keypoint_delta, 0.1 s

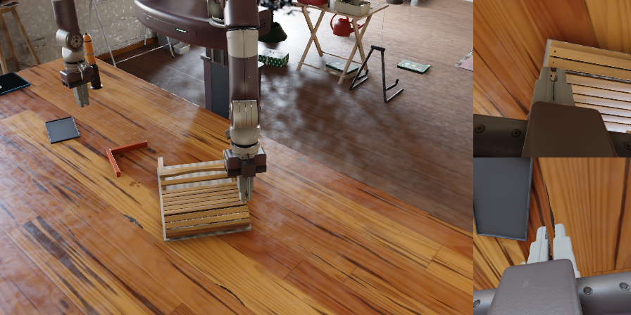R -522 733 1355, -1 100 0, 68 1 73, 9. L 25 725 861, 2 100 -9, -98 0 -20, 6. Base. Camera 825, 0 58 81, 100 0 0

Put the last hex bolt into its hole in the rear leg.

R500500500497500497503500504 L499504499506501501495501498 B500500500
